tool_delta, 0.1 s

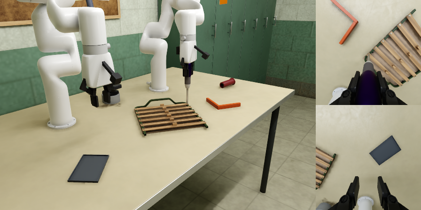R -197 292 813, 0 100 0, -68 0 -73, 40. L 143 317 1254, 3 100 0, -54 1 -84, 36. Camera 512, -1 37 93, 100 2 0

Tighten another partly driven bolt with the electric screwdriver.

L507497500499495500464
